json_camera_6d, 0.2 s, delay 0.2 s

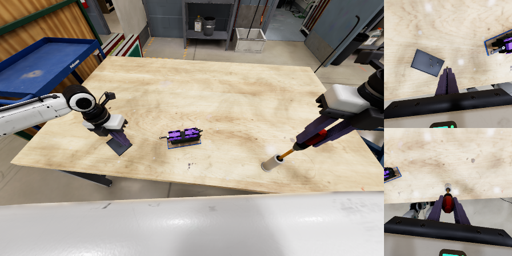R 340 35 372, 0 55 83, 95 25 -17, 30. L -297 63 572, 7 57 82, 99 3 -10, 2. Base. Head -2 56. Camera 586, 0 -56 -83
{"right": {"position": [0.340, 0.035, 0.372], "rotation": [0.302, -0.794, 0.527, 0.953, 0.252, -0.167], "gripper": 0.030}, "left": {"position": [-0.297, 0.063, 0.572], "rotation": [0.080, -0.823, 0.563, 0.994, 0.025, -0.104], "gripper": 0.002}, "base": [0.000, 0.000, 0.000], "head": [-0.037, 0.978]}

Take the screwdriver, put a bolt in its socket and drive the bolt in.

{"right": {"position": [0.298, 0.016, 0.359], "rotation": [0.498, -0.719, 0.484, 0.867, 0.413, -0.278], "gripper": 0.020}, "left": {"position": [-0.217, 0.054, 0.542], "rotation": [0.187, -0.928, 0.323, 0.967, 0.115, -0.229], "gripper": 0.000}, "base": [0.000, 0.000, 0.000], "head": [-0.036, 0.978]}
